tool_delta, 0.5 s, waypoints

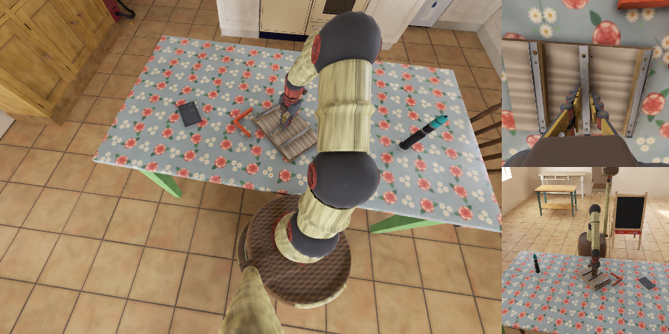R 174 822 611, 0 100 1, -65 -1 76, 16. Base. Camera 1623, 0 91 40, 100 0 0

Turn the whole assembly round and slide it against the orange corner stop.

R500500500499500498484 B500500500
